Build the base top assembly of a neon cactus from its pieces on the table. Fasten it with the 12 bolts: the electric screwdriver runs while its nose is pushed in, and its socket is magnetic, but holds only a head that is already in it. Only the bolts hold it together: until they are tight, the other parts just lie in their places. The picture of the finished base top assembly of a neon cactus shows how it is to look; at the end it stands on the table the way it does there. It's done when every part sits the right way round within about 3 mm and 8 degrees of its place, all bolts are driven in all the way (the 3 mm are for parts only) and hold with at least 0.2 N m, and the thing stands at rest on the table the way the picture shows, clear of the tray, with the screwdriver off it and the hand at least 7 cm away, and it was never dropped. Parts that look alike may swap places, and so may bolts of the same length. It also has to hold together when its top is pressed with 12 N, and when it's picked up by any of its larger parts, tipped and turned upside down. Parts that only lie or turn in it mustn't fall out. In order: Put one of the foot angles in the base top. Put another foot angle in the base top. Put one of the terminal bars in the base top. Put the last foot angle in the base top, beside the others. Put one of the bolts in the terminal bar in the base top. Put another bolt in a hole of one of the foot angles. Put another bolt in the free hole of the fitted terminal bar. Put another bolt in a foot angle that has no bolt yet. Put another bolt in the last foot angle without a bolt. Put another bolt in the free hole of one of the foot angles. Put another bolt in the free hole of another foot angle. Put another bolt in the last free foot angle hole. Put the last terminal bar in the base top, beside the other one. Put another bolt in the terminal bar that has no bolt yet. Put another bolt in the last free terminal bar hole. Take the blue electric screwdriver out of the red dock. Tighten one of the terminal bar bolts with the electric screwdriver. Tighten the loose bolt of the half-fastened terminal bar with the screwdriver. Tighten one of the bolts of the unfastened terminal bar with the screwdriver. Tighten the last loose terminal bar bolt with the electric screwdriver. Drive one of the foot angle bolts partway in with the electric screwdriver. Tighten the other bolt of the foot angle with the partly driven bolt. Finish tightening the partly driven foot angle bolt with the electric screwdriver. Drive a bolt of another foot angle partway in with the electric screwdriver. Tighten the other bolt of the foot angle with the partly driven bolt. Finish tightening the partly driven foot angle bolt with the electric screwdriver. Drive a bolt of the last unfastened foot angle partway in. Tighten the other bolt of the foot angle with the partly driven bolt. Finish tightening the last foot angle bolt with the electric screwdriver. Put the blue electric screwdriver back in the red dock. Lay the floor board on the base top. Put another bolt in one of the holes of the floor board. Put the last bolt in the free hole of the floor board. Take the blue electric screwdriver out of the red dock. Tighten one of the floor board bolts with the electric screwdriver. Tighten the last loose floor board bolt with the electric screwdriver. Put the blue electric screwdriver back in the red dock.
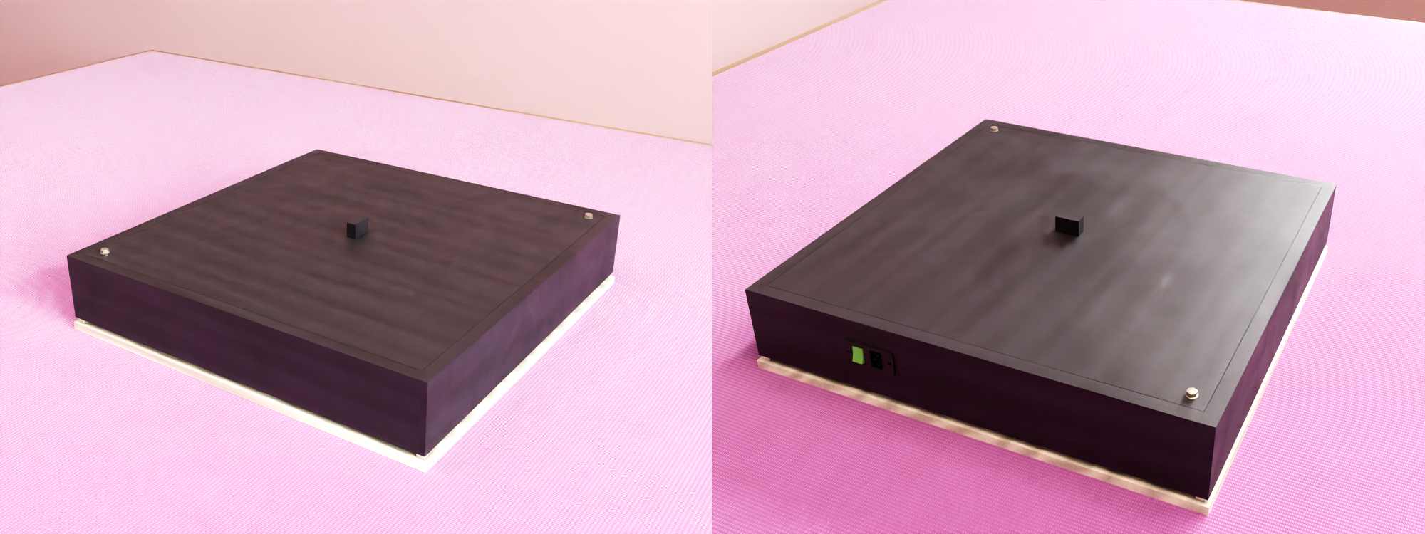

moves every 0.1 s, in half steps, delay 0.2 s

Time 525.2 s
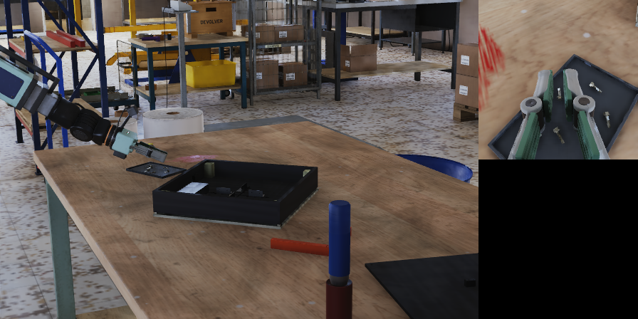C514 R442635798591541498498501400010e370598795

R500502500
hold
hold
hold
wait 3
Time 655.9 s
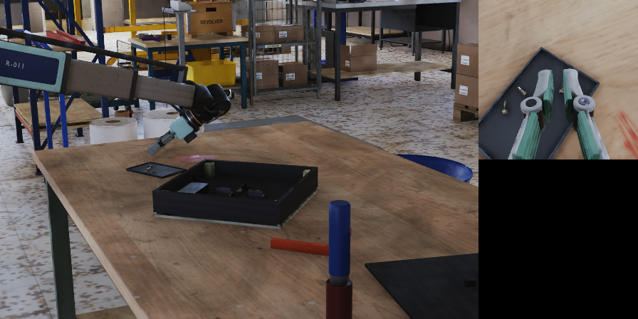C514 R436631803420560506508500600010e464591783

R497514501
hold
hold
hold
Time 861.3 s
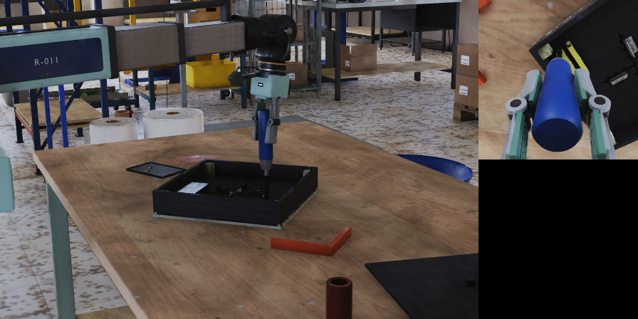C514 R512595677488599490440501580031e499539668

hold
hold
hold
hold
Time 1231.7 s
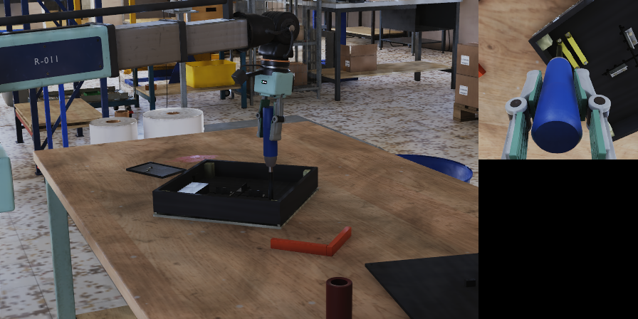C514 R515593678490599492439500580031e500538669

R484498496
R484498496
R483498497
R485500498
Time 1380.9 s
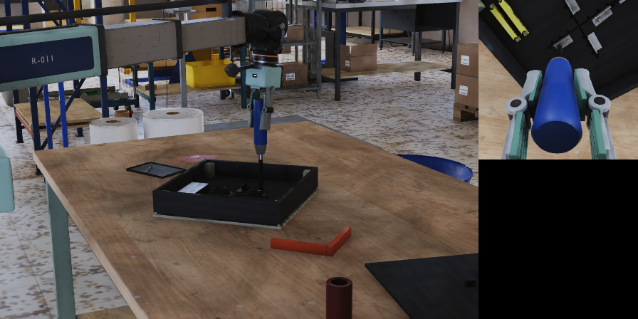C514 R510594713490599491439501580031e498539701

R488446498
R466438495
R437436490
R413452487
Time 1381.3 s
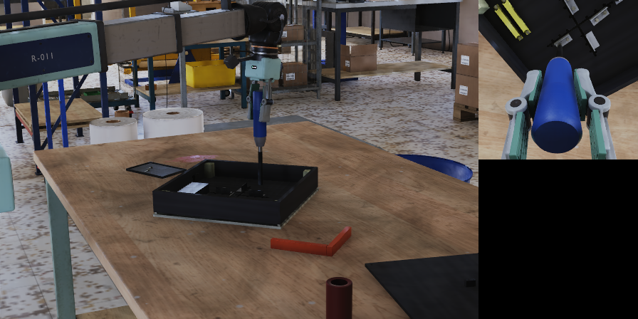C514 R510589713490599491439501580031e498534701

R397478483
R403512484
R423540486
R449554492
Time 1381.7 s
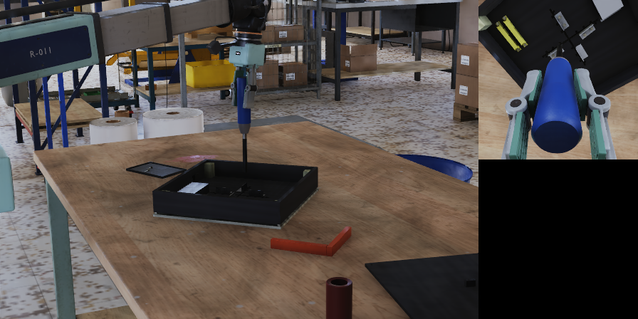C514 R499581711490599491439501579031e488527699

R473552494
R489542496
R497530498
R499520502
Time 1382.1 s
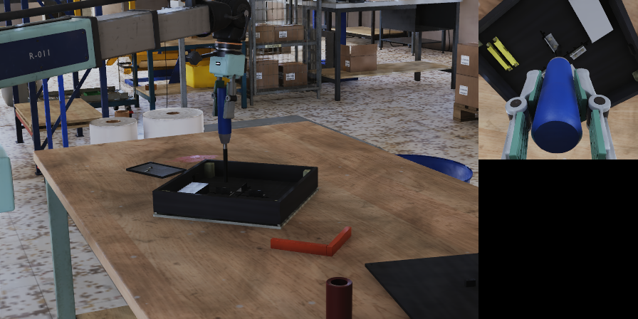C514 R489588709490599491439501579031e478533696

R499512502
R500508500
hold
hold
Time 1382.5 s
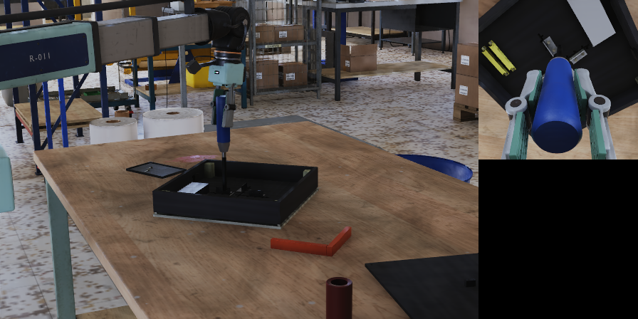C514 R488592709490599491439501580031e478537696

R500498500
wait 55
R501496498
R504494498
R508492493
R514492487
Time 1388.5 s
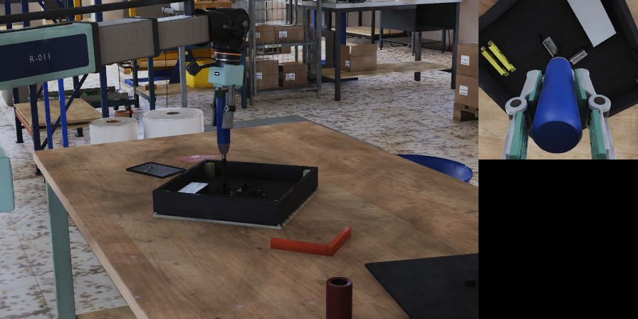C514 R488593709490599491439501580031e478537696

R519492483
R523494479
R524496482
R523500483
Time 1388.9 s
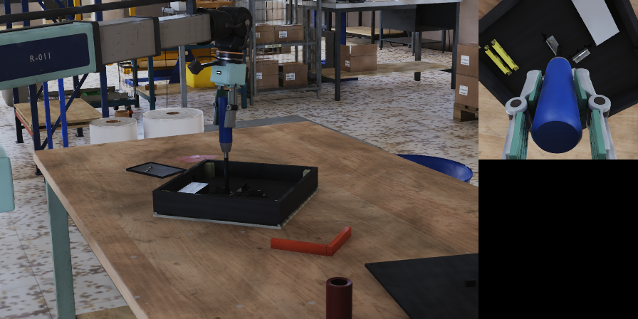C514 R490592708490599491439501580031e479536695

R519504488
R515508490
R510508494
R505508496
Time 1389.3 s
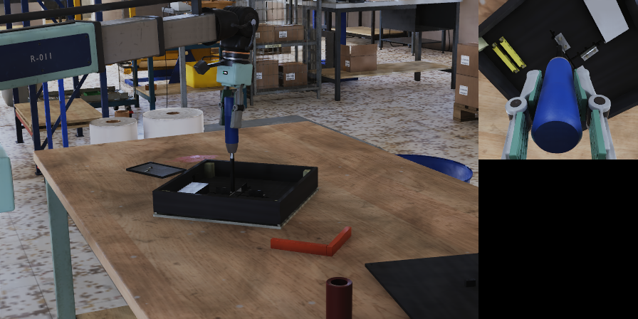C514 R494592705490599491439501580031e482536693

R501506498
hold
R500500500
hold
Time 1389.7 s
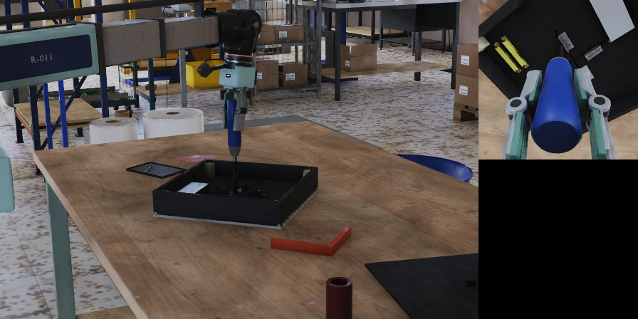C514 R495593704490599491439501580031e483538692

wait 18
R500500500
R499502502
R499506502
R499508502
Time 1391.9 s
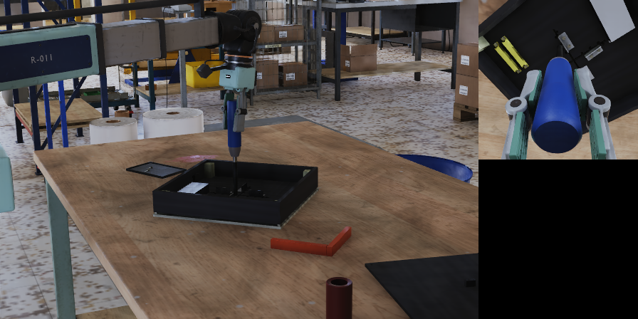C514 R495594704490599491439501580031e483538692

R500508500
R500508500
R500506500
hold
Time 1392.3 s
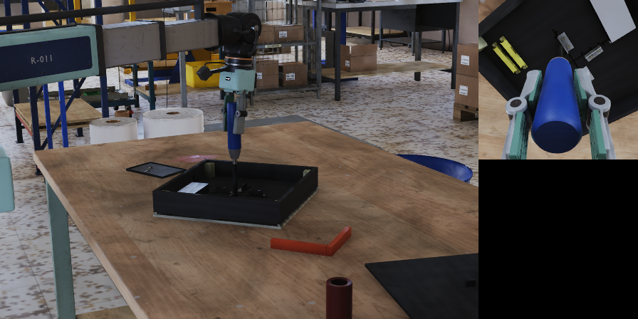C514 R495595704490599491439501580031e483539692

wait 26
R498498499
R497498501
hold
R497498501
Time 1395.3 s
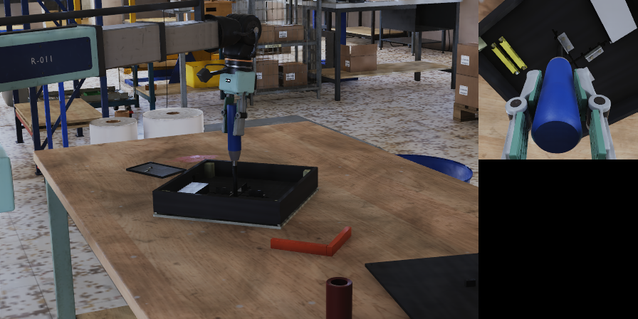C514 R495596704490599491439501580031e483540692

R497498501
R497498501
hold
hold
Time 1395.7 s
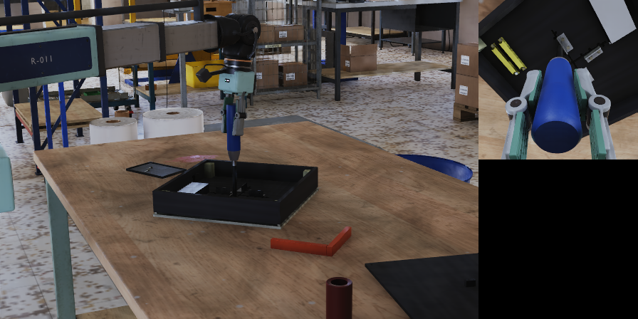C514 R494596705490599491439501580031e483540692

hold
hold
hold
hold
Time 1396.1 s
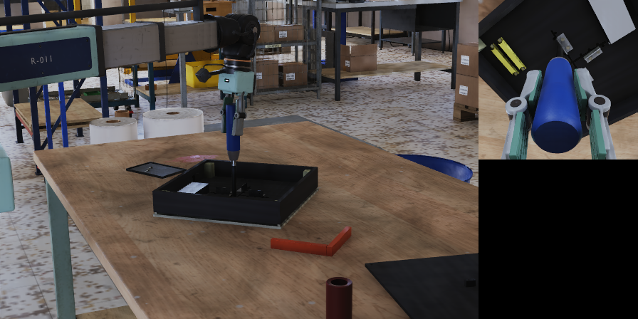C514 R494596705490599491439501580031e483540692

hold
hold
hold
hold
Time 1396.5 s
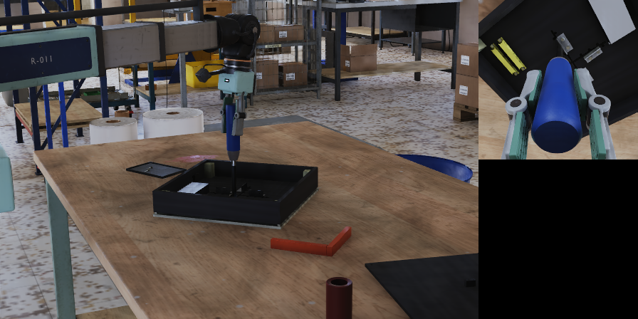C514 R494596705490599491439501580031e483540692

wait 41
R498498499
hold
hold
hold
hold
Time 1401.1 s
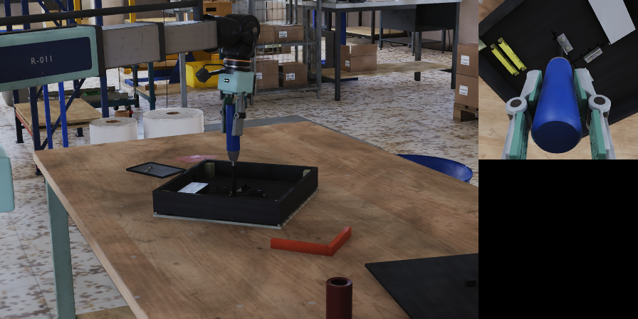C514 R494596705490599491439501580031e483540692

hold
hold
hold
hold
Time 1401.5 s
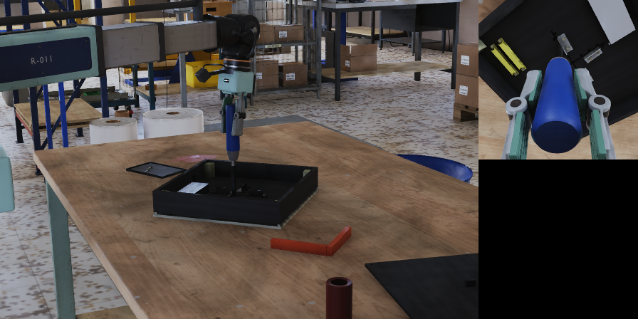C514 R494596705490599491439501580031e483540692

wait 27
R503496499
R503490499
R504486500
R502480504
R503478506
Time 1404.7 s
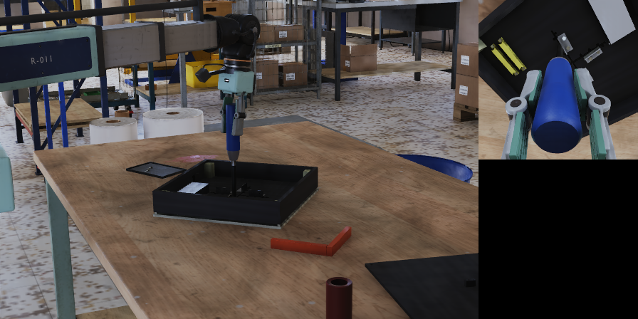C514 R494596705490599491439501580031e483540692

R500480512
R499484518
R495490525
R494496527
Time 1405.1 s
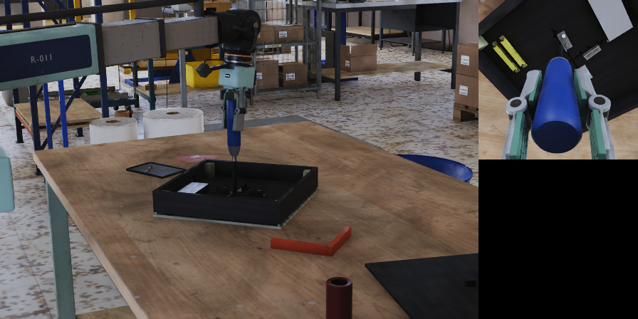C514 R494593705490599491439501580031e483537693

R492500526
R494502519
hold
hold
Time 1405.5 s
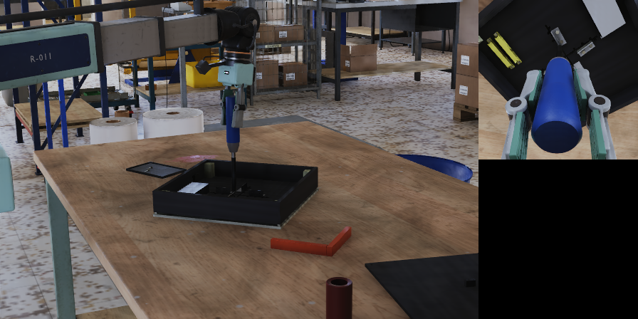C514 R494592709490599491439501580031e483537696

hold
R499498502
hold
hold
hold
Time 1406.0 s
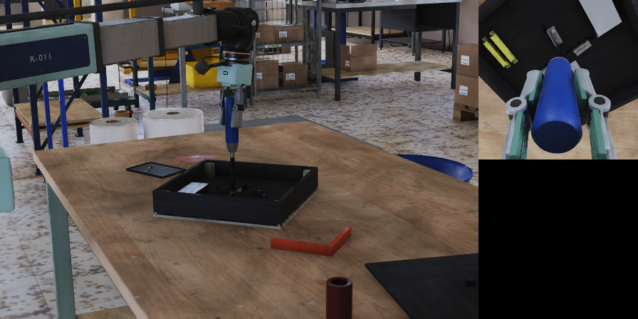C514 R493593710490599491439501580031e483537698

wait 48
R499498497
R497496494
R494496490
R493496489
R493498489
R493500492
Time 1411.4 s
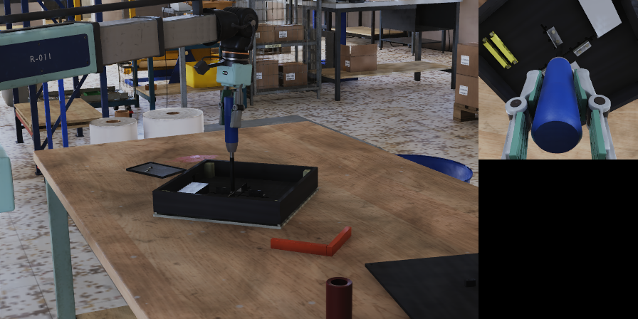C514 R493593710490599491439501580031e482537697

R495502493
R498504496
R498506499
R501506498
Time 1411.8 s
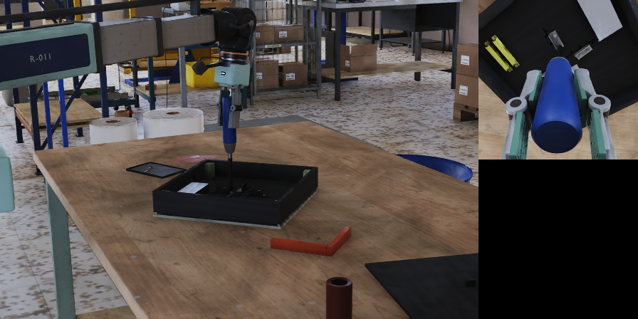C514 R492593709490599491439501580031e481537696

hold
hold
hold
hold
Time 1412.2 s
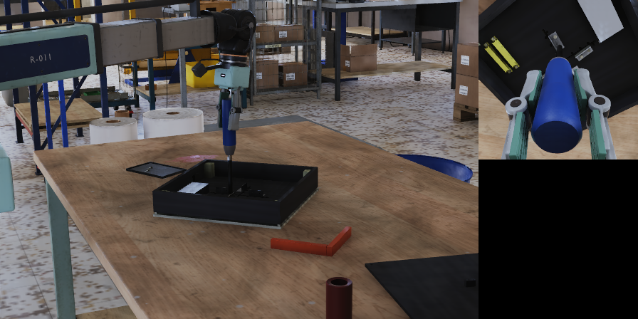C514 R492594708490599491439501580031e481538696

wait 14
R502500501
hold
hold
R500500500
hold
hold
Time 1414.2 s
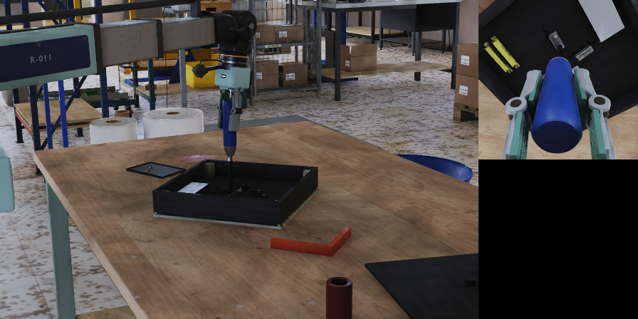C514 R492594708490599491439501580031e481538696

R500500500
hold
R500500500
R500500500
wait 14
R498500499
hold
hold
R497498501
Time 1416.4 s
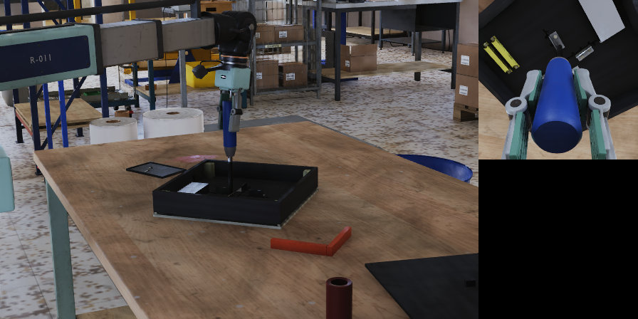C514 R492595708490599491439501580031e481539696

R497498501
R496500500
hold
hold
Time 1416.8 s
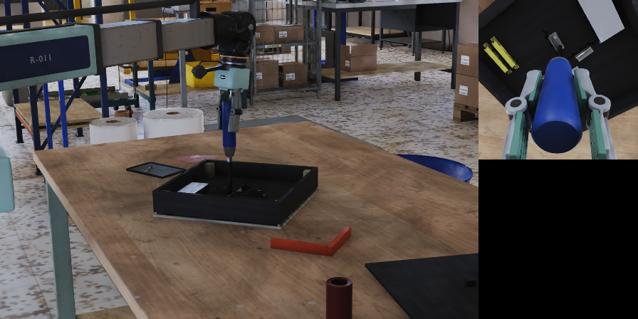C514 R492595708490599491439501580031e481539696

hold
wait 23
R500502500
R500504500
R500506500
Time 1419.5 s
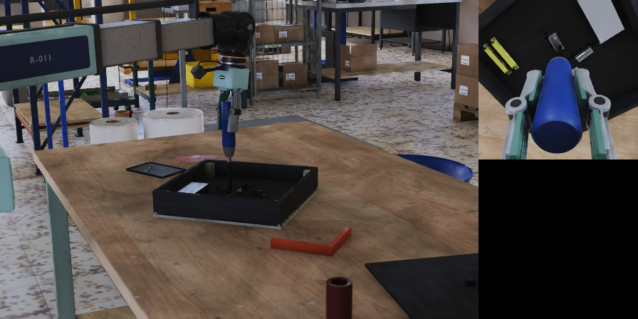C514 R491595708490599491439501580031e480539695

hold
R497506501
hold
R497506501
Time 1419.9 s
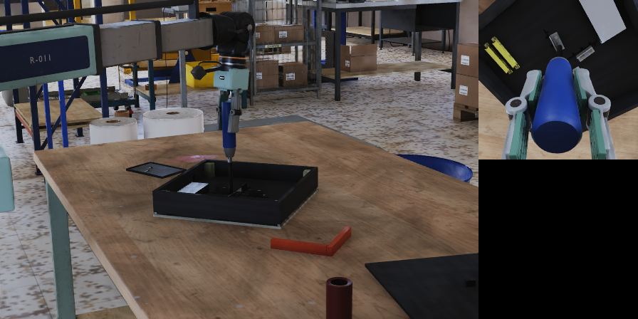C514 R491595708491599491439502580031e480539696

hold
hold
R497506501
R497508501
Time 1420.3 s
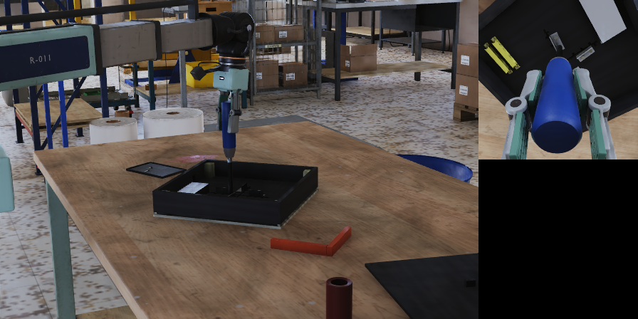C514 R491595708491599491439502580031e480539696

hold
hold
hold
hold
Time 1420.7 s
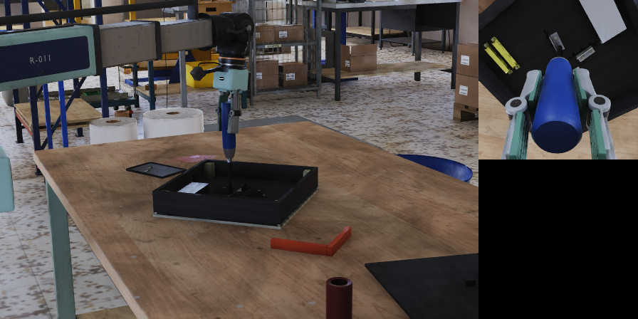C514 R491595708491599491439502580031e480540696

hold
hold
R499508502
hold
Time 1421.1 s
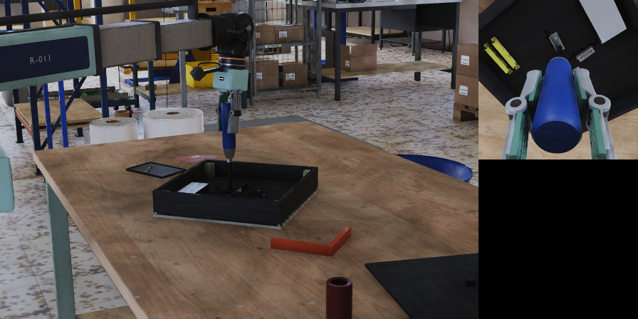C514 R491595708491599490439502580031e480540696

hold
hold
hold
hold
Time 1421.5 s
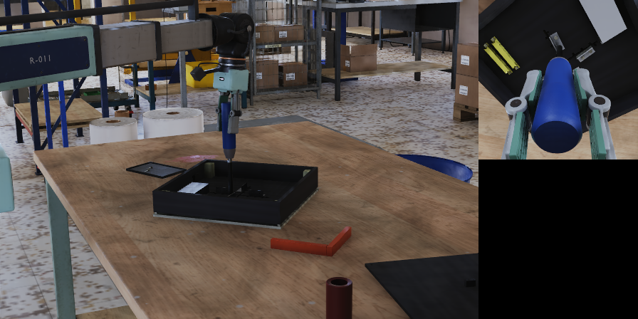C514 R491596708491599490439502580031e480540696

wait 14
R497502501
R497498501
R497494501
R498492499
R498492499
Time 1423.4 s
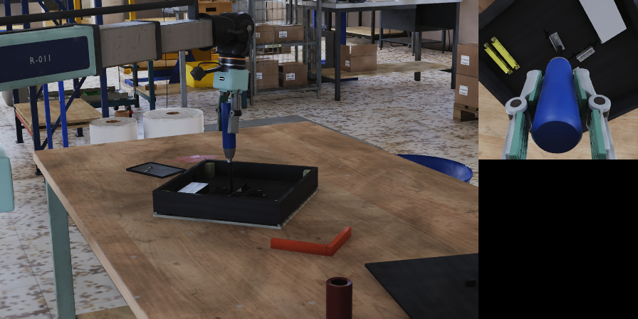C514 R491595708491599490439502580031e480539696

R500492500
hold
hold
hold
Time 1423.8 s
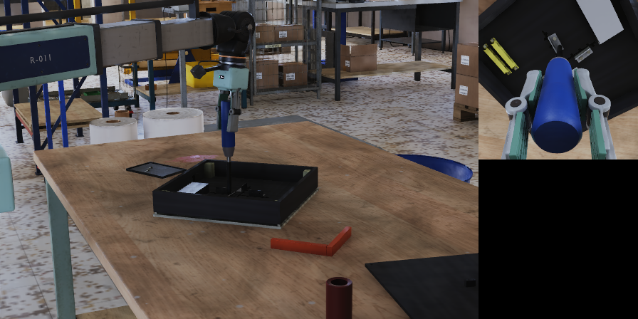C514 R491594708489599491439501580031e480539695

hold
hold
hold
hold
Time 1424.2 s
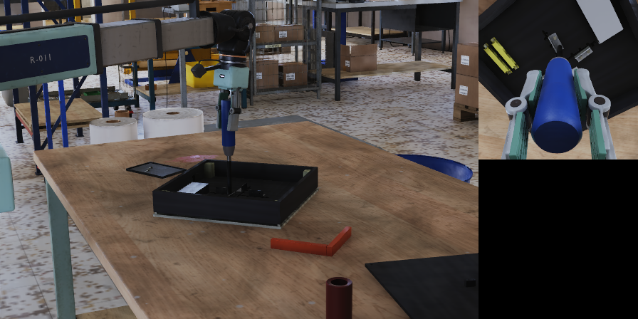C514 R491594708490599491439501580031e481538695

hold
R500496500
R500492500
R500486500
R498478499
R497468498
R491456495
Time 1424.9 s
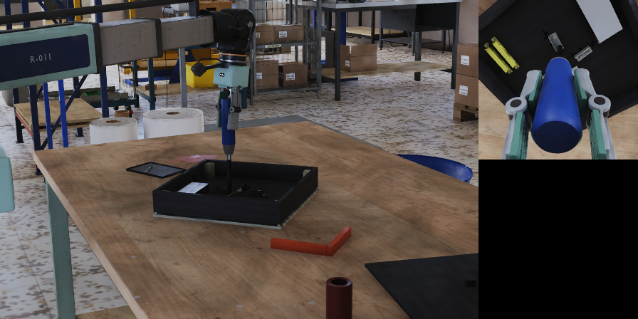C514 R491593708490599491439501580031e481538695

R484456488
R476480482
R472508480
R478528483
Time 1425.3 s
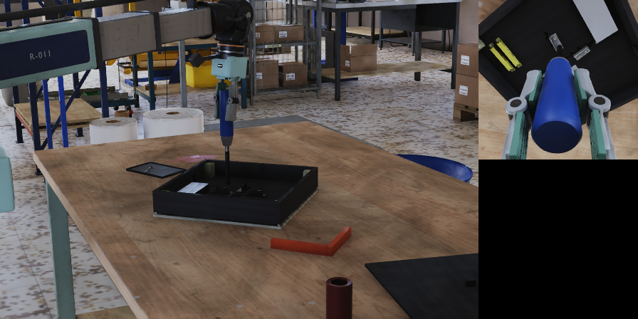C514 R490587707490599491439501580031e480533695

R487532490
R495526497
R498518499
R500512500
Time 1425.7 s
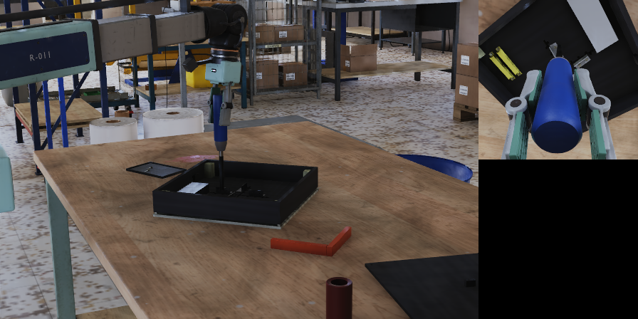C514 R487591705490599491439501580031e476535692

R500508500
hold
hold
hold
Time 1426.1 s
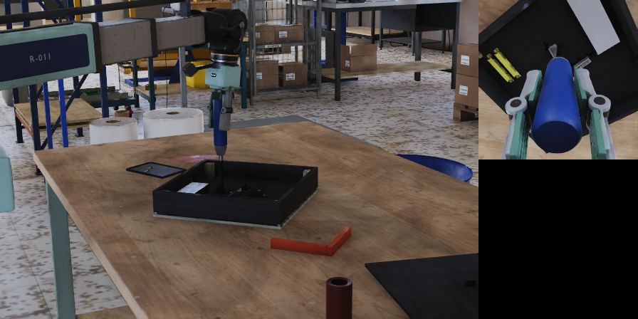C514 R487593705490599491439501580031e476537692

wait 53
R500496500
R500492500
R500488500
R501486503
R504484509
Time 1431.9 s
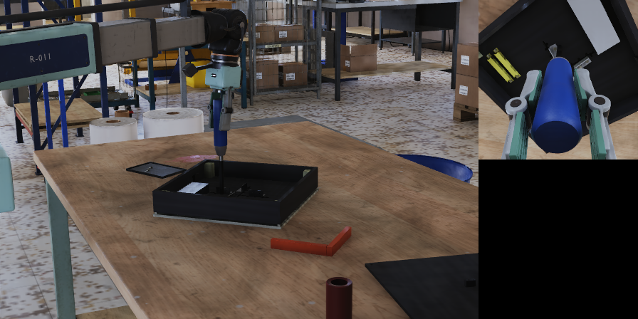C514 R487593705490599491439501580031e476537692

R506486517
R511490522
R516494525
R520496525
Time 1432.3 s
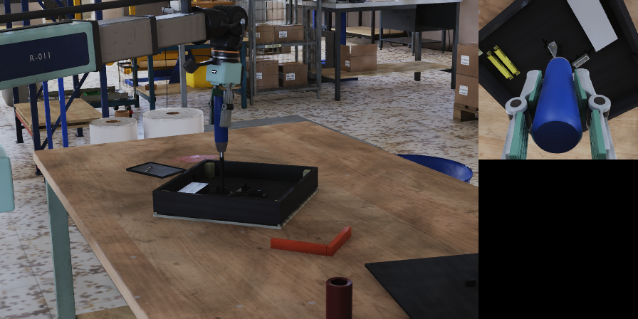C514 R487591706490599491439501580031e476536693

R524500523
R522502517
R517504510
R511506504
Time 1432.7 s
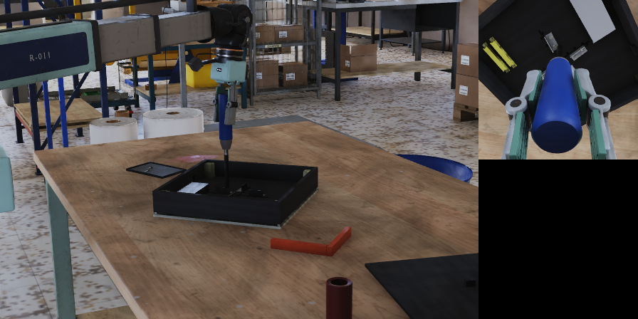C514 R490591710490599491439501580031e479535697

R506504501
hold
hold
hold
